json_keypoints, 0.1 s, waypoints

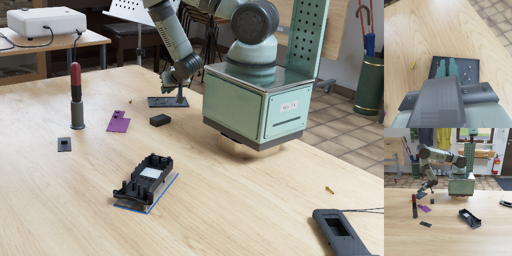R 7 -433 813, -17 -75 -64, -97 24 -2, 10. Camera 1019 914 1405, -59 -70 -40, -78 63 6
{"arm": {"points": [27.7, -342.2, 889.0, 21.9, -436.1, 812.9, -7.4, -429.0, 812.3]}}

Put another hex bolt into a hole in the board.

{"arm": {"points": [21.3, -337.9, 867.7, 14.7, -435.5, 796.6, -14.7, -428.7, 796.5]}}
